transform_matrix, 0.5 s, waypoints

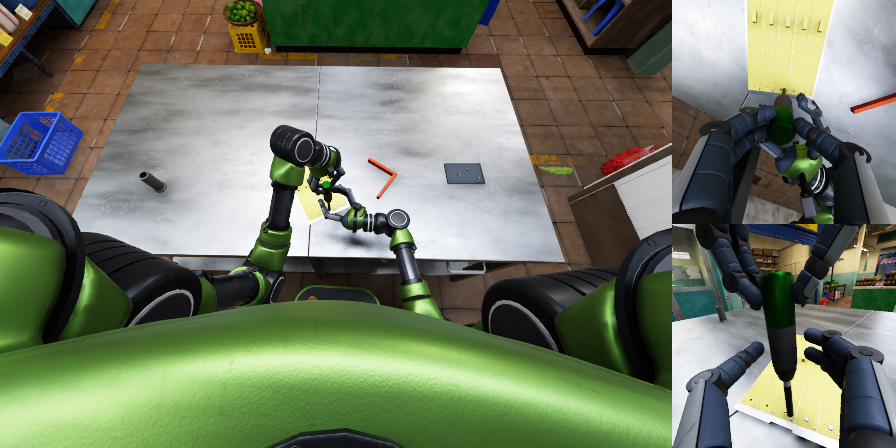R 453 48 885, 64 77 -1, 77 -64 3, 44, tips 0 -31 146, 12 30 146, -12 30 147. L 458 53 944, 0 -1 -100, 51 -86 1, 18, tips 0 18 144, 12 -16 145, -12 -19 145. Base. Camera 88 3 1577, 36 2 -93, 6 -100 0
right matrix: -0.016 0.772 0.636 0.453 0.023 -0.635 0.772 0.048 1.000 0.027 -0.008 0.885; gripper: 0.044; thumb: 0.000 -0.031 0.146; index: 0.012 0.030 0.146; middle: -0.012 0.030 0.147
left matrix: 0.859 0.511 0.002 0.458 0.511 -0.859 -0.006 0.053 -0.001 0.006 -1.000 0.944; gripper: 0.018; thumb: 0.000 0.018 0.144; index: 0.012 -0.016 0.145; middle: -0.012 -0.019 0.145
base: 0.000 0.000 0.000

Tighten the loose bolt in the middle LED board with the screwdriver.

right matrix: -0.006 0.772 0.636 0.450 0.024 -0.635 0.772 0.047 1.000 0.020 -0.014 0.885; gripper: 0.038; thumb: 0.000 -0.029 0.145; index: 0.012 0.028 0.146; middle: -0.012 0.028 0.147
left matrix: 0.859 0.511 0.002 0.458 0.511 -0.859 -0.006 0.053 -0.001 0.006 -1.000 0.945; gripper: 0.004; thumb: 0.000 -0.008 0.132; index: 0.012 0.002 0.138; middle: -0.012 0.007 0.131
